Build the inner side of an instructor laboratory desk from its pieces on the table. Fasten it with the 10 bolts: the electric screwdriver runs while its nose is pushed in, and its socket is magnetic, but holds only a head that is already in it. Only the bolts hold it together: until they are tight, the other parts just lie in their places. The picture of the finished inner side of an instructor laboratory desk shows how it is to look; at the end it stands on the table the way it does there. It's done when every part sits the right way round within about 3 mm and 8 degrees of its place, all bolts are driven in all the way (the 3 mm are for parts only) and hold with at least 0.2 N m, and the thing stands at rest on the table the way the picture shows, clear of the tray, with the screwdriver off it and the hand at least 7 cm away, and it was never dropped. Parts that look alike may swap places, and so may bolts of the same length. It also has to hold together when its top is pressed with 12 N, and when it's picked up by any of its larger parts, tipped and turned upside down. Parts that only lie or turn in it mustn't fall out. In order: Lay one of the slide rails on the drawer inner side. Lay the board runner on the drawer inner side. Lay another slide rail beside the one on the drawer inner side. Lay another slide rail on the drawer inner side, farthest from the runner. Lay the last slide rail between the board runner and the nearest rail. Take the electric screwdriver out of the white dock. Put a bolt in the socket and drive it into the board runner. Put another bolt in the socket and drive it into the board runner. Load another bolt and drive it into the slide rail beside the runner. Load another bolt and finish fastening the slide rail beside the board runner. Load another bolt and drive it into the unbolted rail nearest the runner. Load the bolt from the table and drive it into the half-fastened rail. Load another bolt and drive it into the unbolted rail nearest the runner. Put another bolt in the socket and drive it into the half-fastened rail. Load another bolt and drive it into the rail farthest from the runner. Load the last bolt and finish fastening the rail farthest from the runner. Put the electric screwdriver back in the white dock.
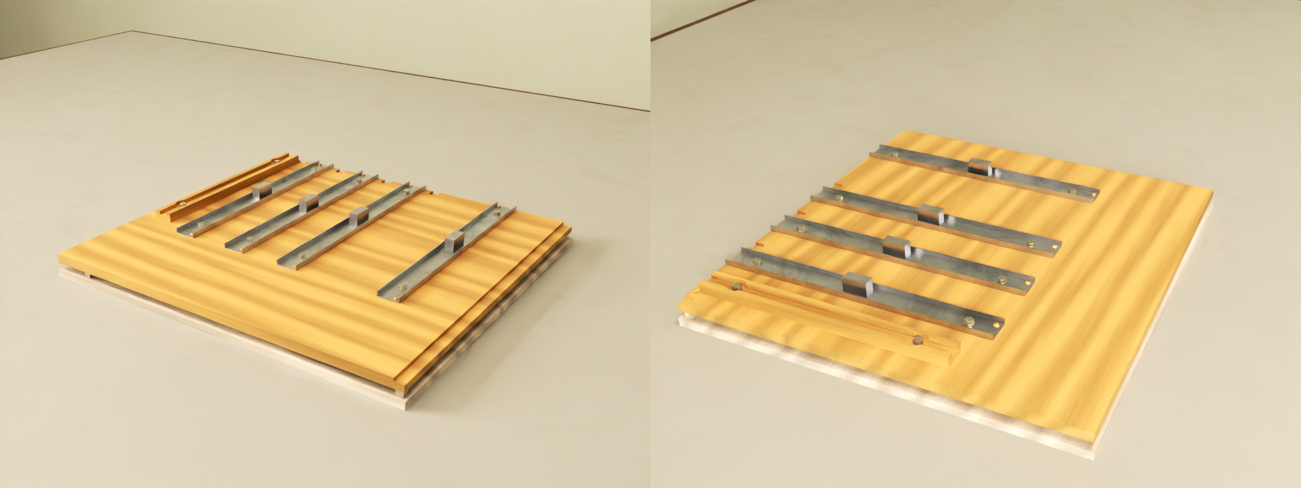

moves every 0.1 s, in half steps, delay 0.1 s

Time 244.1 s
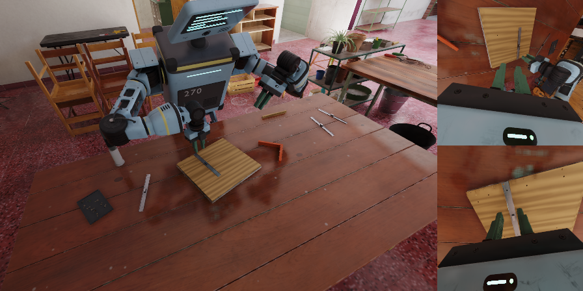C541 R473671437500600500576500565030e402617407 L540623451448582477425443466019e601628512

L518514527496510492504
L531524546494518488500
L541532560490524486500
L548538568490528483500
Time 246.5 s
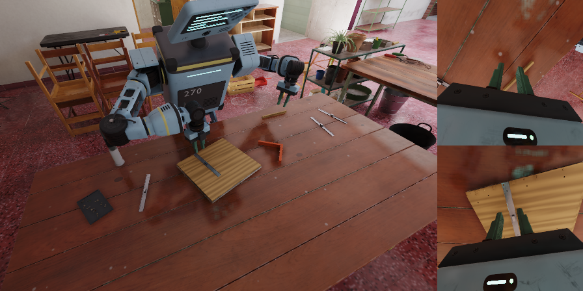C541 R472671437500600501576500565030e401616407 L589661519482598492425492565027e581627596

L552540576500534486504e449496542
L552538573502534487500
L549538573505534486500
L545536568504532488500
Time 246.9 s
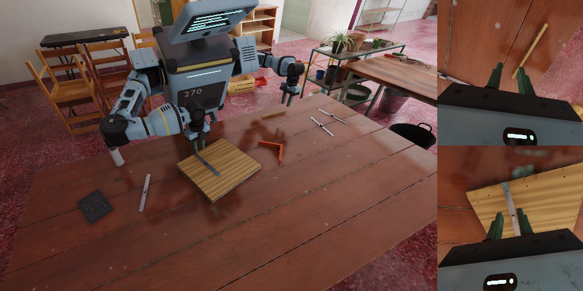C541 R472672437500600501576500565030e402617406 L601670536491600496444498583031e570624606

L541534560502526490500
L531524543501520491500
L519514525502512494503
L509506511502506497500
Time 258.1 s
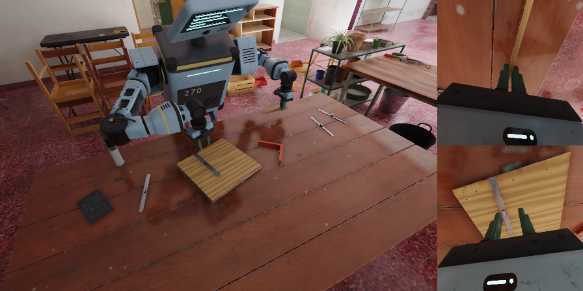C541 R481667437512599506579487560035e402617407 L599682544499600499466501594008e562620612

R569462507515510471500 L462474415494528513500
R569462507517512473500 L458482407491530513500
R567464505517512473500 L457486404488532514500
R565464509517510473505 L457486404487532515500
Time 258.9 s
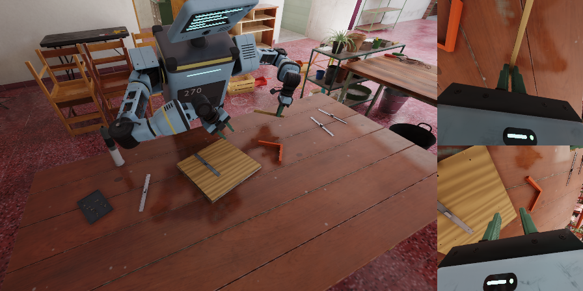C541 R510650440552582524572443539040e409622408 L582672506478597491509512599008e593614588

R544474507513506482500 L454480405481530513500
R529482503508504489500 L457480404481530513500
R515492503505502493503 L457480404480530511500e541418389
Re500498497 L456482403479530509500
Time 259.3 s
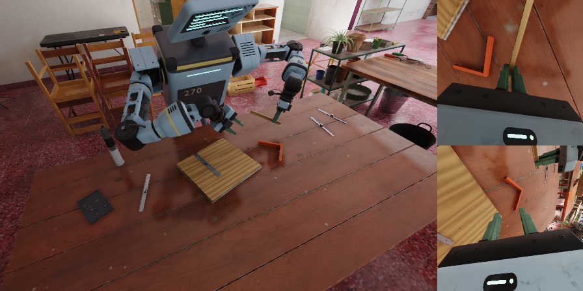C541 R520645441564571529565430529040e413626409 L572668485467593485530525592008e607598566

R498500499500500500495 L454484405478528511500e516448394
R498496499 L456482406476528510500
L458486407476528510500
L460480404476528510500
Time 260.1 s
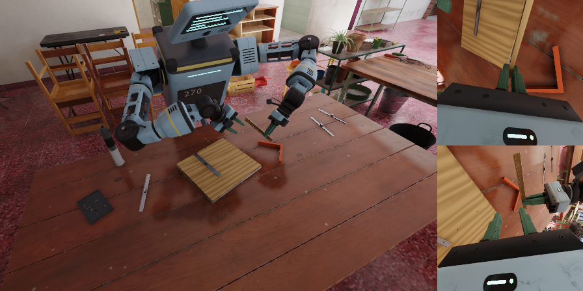C541 R521644441565571529565429529038e413625408 L552660444446581476559557558008e609585522

L462480408474522506500
L464484419477520506500
L472490442482514505500
L485494462486508502500
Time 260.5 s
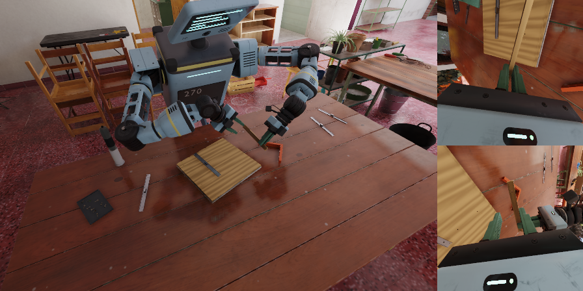C541 R521644441565571529565429529038e413625408 L543656425438573473564568536008e605590507

L495496482
hold
hold
hold
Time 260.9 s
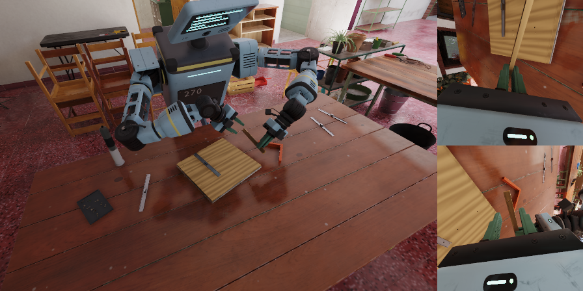C541 R521644441565571529564429529038e413625408 L541656420436571470564571529008e604592504

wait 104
R500500500500500500503
R508506496
R518512488500500500491
R530520477500498500500
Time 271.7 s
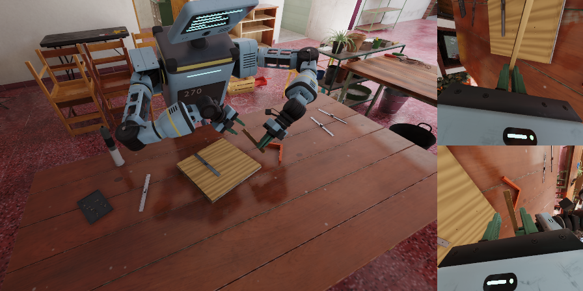C541 R522645441565571529564429529041e413626408 L541656420436571470564571529008e604592504

R541526470500498500496
R541530473
R537528482
R527522492500500500500
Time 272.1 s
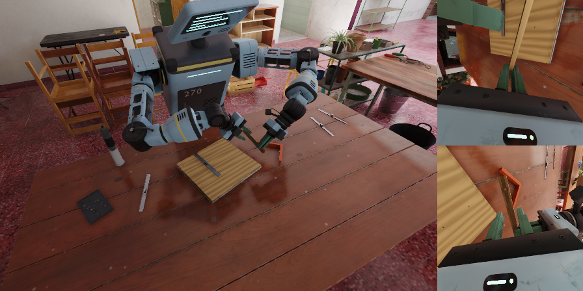C541 R530651435564571530564429529030e419628409 L541656420436571470564571530008e604592504

R520520502
R515516506
R511512505
R506508502
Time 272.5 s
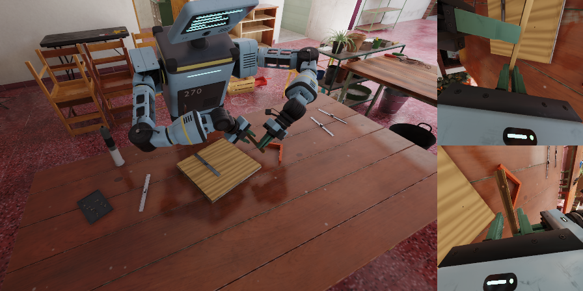C541 R535655435564571530564429529030e424630411 L541656420436571470564571529008e604592504

R502502501500500500470
hold
hold
R500500500
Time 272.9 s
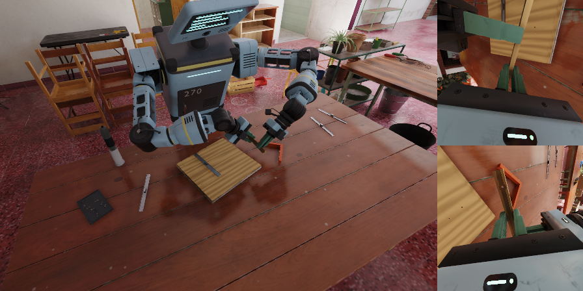C541 R535655436564571530564429529016e424630411 L541656420436571470564571529008e604592504

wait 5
Re501514508
hold
hold
hold
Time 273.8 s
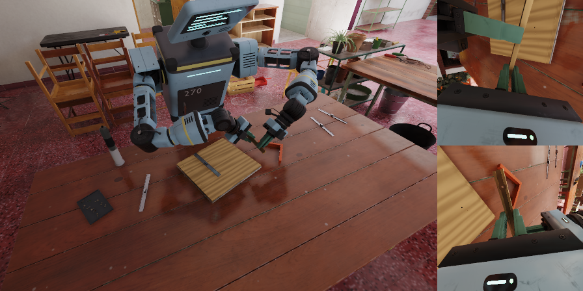C541 R535655436564571530564429529015e425632412 L541655420436571470564571530008e604591504

L500500500500502500516
hold
L500500500500500500500
hold
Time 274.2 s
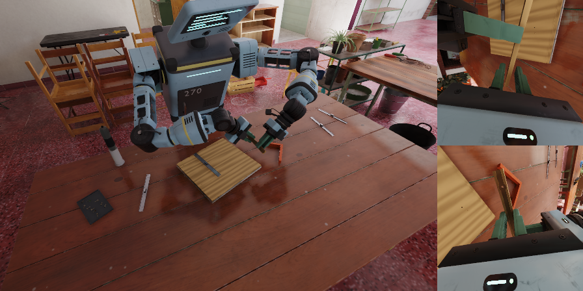C541 R535655436564571530564429529015e425632412 L541656420436571471564571529024e604592504

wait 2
L501500498
L506494502
L513486506
L525474510
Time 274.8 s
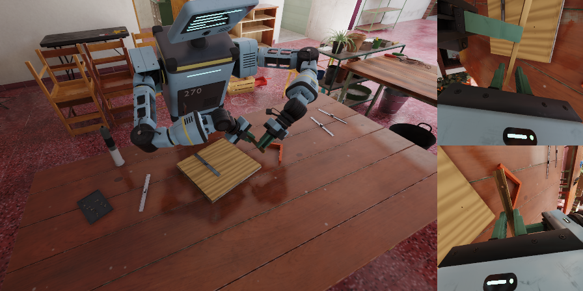C541 R535655436564571530564429529015e425632412 L542655420436571471564571529024e604592504

L534466514
L537462516
L536462515
L526470511
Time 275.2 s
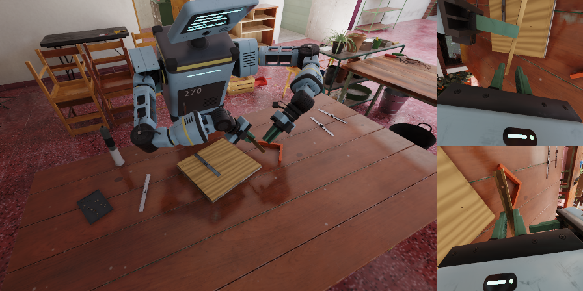C541 R535655436564571530564429529015e425632412 L549647423436571470564571529024e606589510

L517478507
L509488504
hold
hold
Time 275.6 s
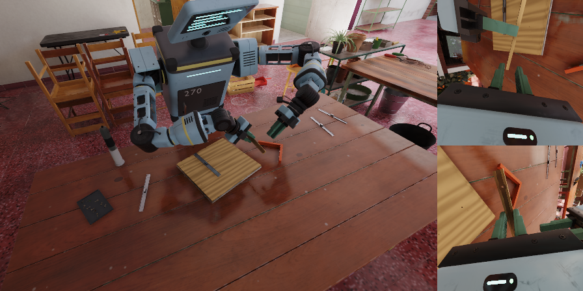C541 R535655436564571530564429529015e425632412 L552643425436571471564571529024e607588514

hold
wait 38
L504498501500498500500
L509496501502494501500
L515494503503492500500
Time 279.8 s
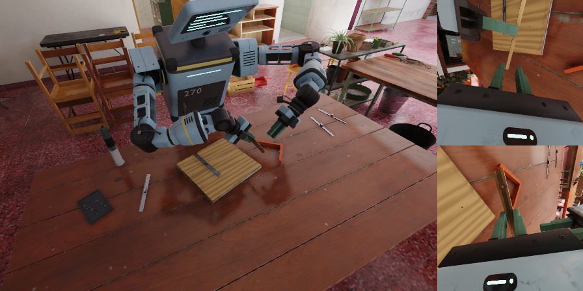C541 R535655436564571530564429529015e425632412 L553643425436571470564571530024e608588514

L519492504504490501500
L523488506504488501500
L527486507506484502500
L530484506506482502500e502482521
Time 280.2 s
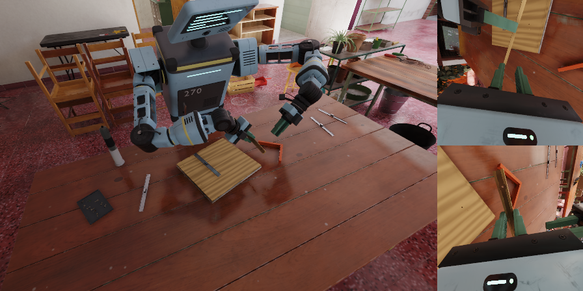C541 R535655436564571530564429529015e425632412 L557641426438571467561570538024e608586517

Re500500500 L533484509508480503500
L536482511508478503500e504482529
Re500508497 L540484516509476504500
L542470513507472505500e502478538
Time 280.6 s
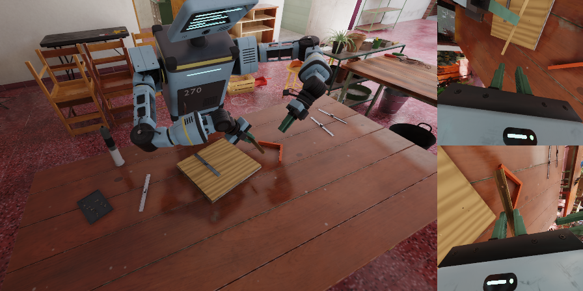C541 R535655436564571530564429529015e424632412 L565636428443572461552569551024e609584523

Re501508498 L543484518511470508500
L545466517508468510500e500480542
L544482524511466512500
L546468522508466513500
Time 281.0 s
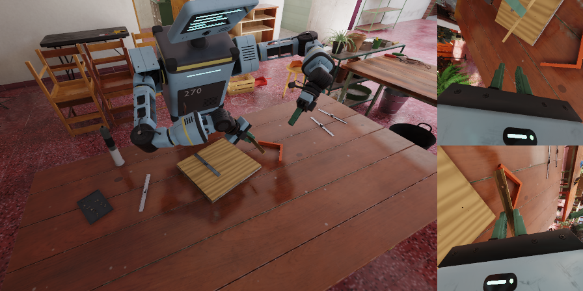C541 R535655436564571530564429529015e424632412 L575631432448571453533568566024e610581532

L545476527510464517500e500498549
L542474527508462520500
L538474526508462523500e498504552
L537476528509462526500
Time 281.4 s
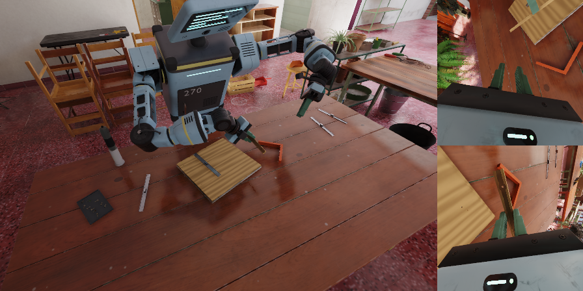C541 R535655436564571530564429529015e424631412 L585625438453568444504565575024e610580544

R500500500 L533474526507462529500
L528478527506462533500e494522550
Re502506497 L522478525505464535500
L517480521505466538500e493534544
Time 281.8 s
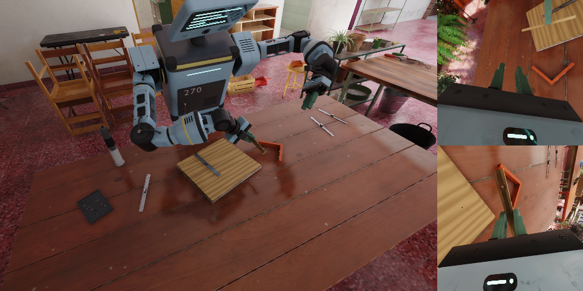C541 R535655436564571530564429529015e424631412 L592620443456560433467558574024e609584556

Re501504498 L512484521506468543500
L504476515504470547500
L495488514504472549500
L488476506503476551500e492548521
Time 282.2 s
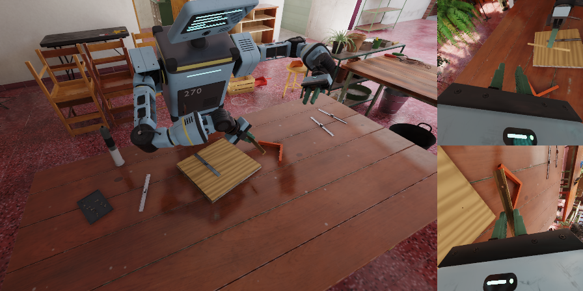C541 R535656436564571530564429529015e424632412 L593616448455548425433538564024e608594565

Re500500500 L482482502505480552500e494558513
L473480496505484555500e493566503
L459482489507488563500e493576493
L445494484511492571500e495594479
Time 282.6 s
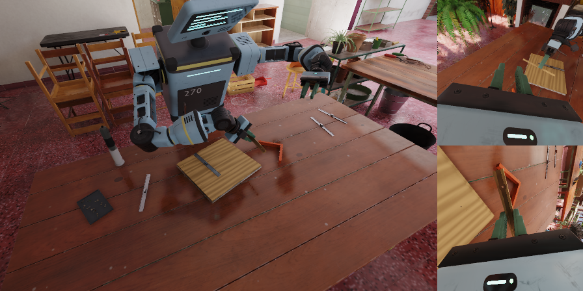C541 R535655436564571530564429530015e425631412 L591611449452534419417511554024e606602568

L442482479510498563500e496582468
L449486482510504549500e496562463
L452488481511510537500e499548460
L452500481514514529500e499544453
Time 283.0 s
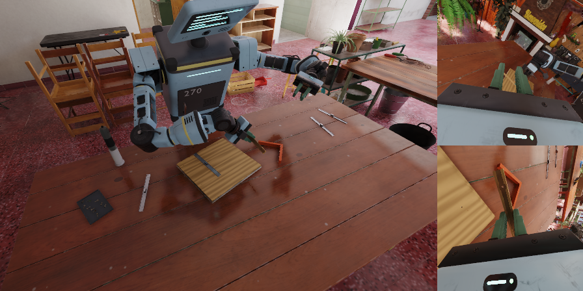C541 R535655436564571530564429529015e425632412 L578608445440517422421470553024e605619563

L453504480515516520500
L452510478518516513500e502524445
L452518478520518507500
L454522478520520502500
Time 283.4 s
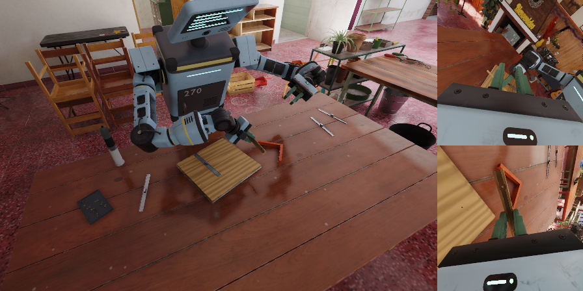C541 R535655436564571530564429529015e425632412 L568610440429518432433453557024e605626551

L454522478521520498500
L455522481522518493500e504494439
L455522483522518489500
L457522485522518486500e504484439
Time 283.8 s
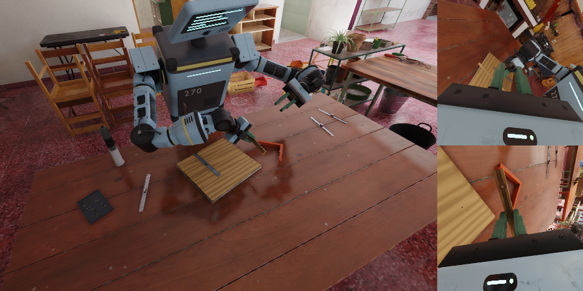C541 R535655436564571530564429529015e425632412 L558614435421530447440445558024e606628537

L460522484521516483500
L464520485523514482500e500474441
L468518487522512479500e499466443
L472518490520512478500e499464446
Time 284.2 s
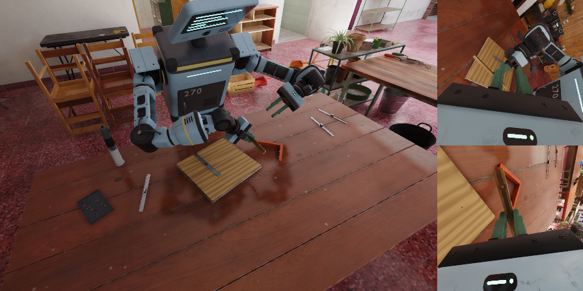C541 R535655436564571530564429529015e425632412 L549619432420548463440443556024e606624523

L477516491522510476500
L483514493521508473500e494458449
L489512492520506472500
L495510494518502471500e494454459
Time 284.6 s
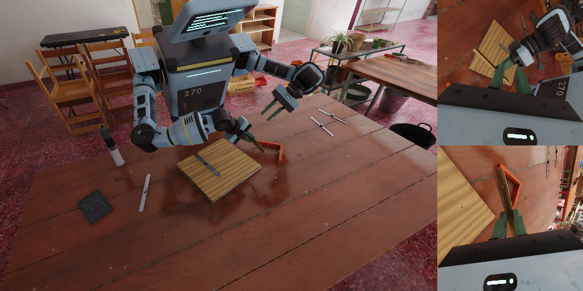C541 R535655436564571530564429529015e425632412 L544622430429567478433446551024e605616512

L499510494516500470500e495452462
L503504495515500471500e492450465
L508502496515500471500
L512500496513498470500e488454472
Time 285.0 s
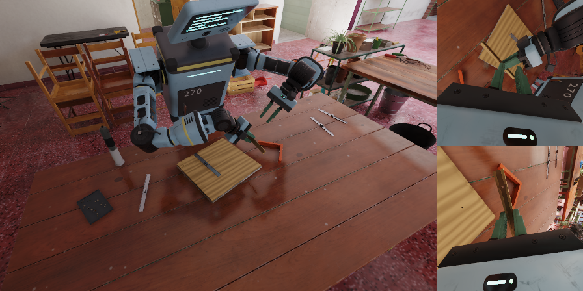C541 R535655436564571530564429529015e425632412 L544624429446583488422456545024e603605503

L515498496511496471500
L518494495510494472500e489452480
L519496497510494472500
L519490497508494474500e490458483
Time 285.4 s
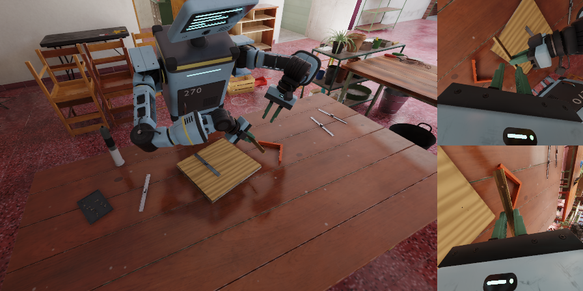C541 R535655436564571530564429529015e424631412 L548623428465594494413470539024e601596497

L518492498507492476500
L520488499506492477500e490464490
L520484499504494481500
L518490498504494481500e490470493
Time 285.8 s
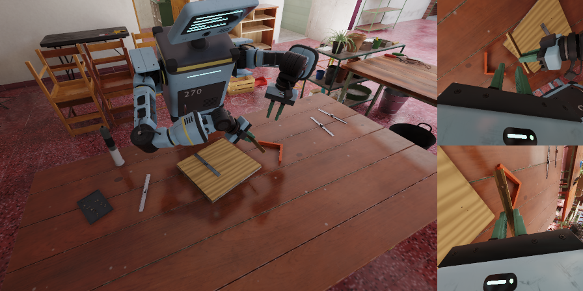C541 R535655436564571530564429530015e425632412 L552621428483599497407485533024e598587494

L516492499504494483500
L516488499503494485500
L513492499501496488500e494480498
Re500500500 L510492500501496491500
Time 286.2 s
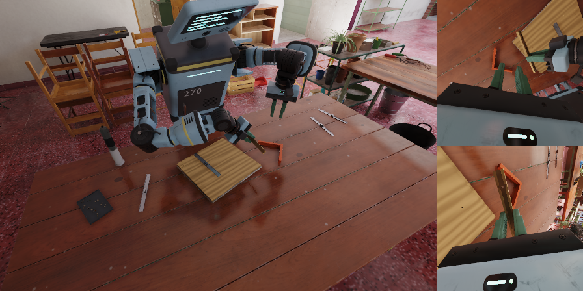C541 R535655436564571530564429529015e425632412 L556619427495600499404495529024e596582493

L507494500500496493500e496486499
Re501506498 L504500501502498494500
L503492500e497488500
hold
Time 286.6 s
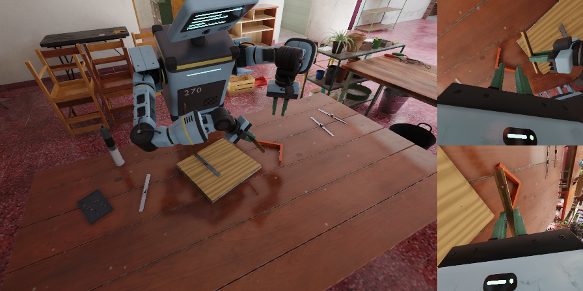C541 R535656436564571530564429529015e424631412 L557618427500600500404500527024e595579492

hold
hold
hold
hold
hold
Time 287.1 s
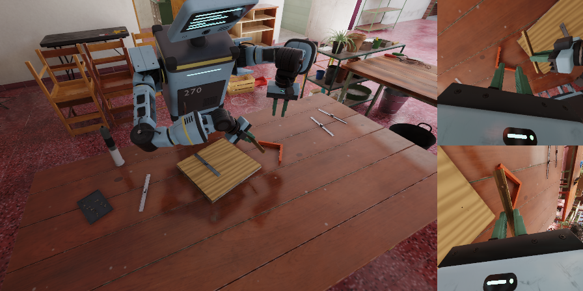C541 R535655436564571530564429529015e424631412 L558618428500600500404500527024e595579492

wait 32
R498494496504504498500 L496506495497500505500
R493486493512510496500 L493514485492498511500
R489472485523516494500 L488524475487496518500
R486458475535524492500 L484534464481496523500
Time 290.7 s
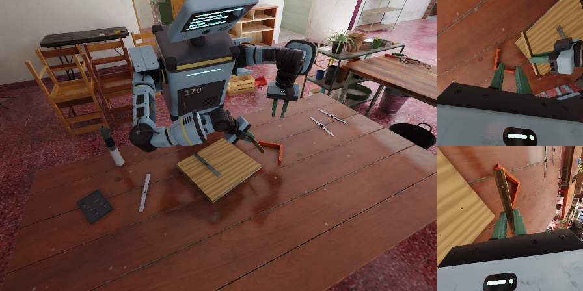C541 R534654435566568530564427524015e423632412 L557619426496600497404497526024e596580493

R482450470543528491500 L482538460479496527500
R479446471547528492500 L481538457479494529500
R481442472550526491500 L481538457478494531500
R482440470550524491500 L483536459478496531500
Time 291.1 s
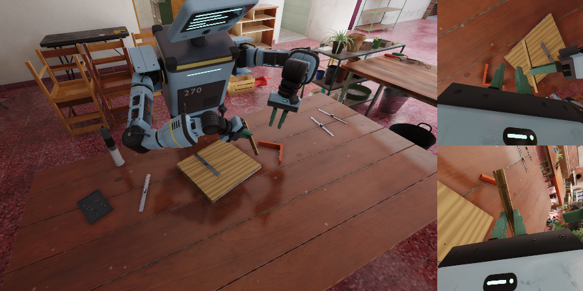C541 R530643429576554535561422488015e414634413 L553627418477596483405482524024e599589495

R480440469552522492500 L483534461478496531500e511544515
R480440469555520492500 L483534461478494531500
R479442471552516492500 L483534459479494529500
R479444471549514493500 L482532456479496529500
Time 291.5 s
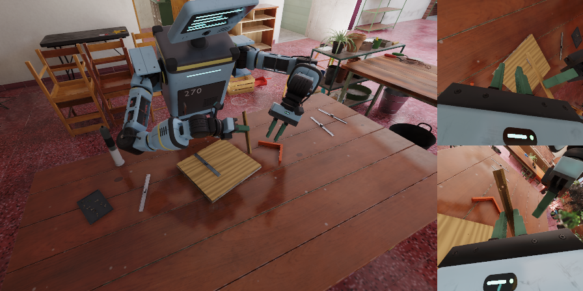C541 R526630422586534539551431448015e408638414 L549635409457584467410464525024e601600498

R483458476541510494500 L480534459480498532500
R489472485529506496500 L480532462481498531500
R496484492516502499500 L486526468483496525500
L490520476486496520500
